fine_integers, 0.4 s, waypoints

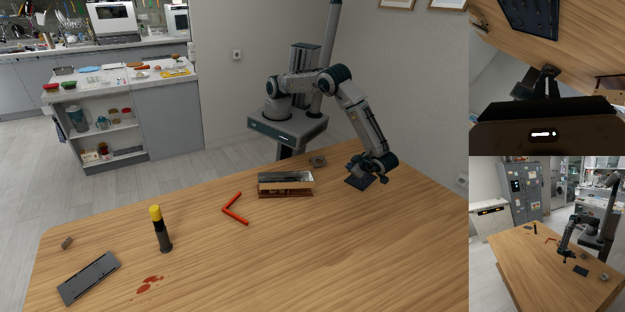R 110 454 117, -45 -60 -66, 87 -11 -49, 6. Base. Camera 1082 702 811, -57 -58 -59, -71 71 -2
11037,45399,11744,18985,20354,-12511,606,0,0,0

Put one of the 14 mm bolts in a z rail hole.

21283,40546,12089,20168,25793,-11550,26,1,1,0
